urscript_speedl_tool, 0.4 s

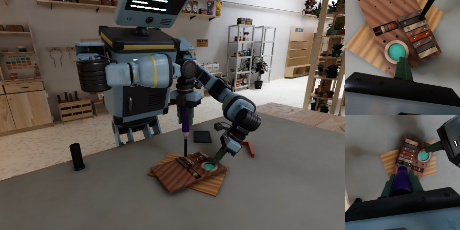R 44 270 733, 1 100 2, 86 1 -50, 34. L 162 429 693, -53 84 6, 12 1 99, 0. Base. Camera 472, -1 31 95, 100 3 0

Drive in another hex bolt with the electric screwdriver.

speedl(in_tool([0.022, -0.011, 0.002, 0.00, 0.00, 0.00]), a=5) # right
rq_move(208) # right
speedl(in_tool([0.000, 0.000, 0.000, 0.00, 0.00, 0.00]), a=5) # left
rq_move(255) # left
set_base([0.000, 0.000, 0.000])
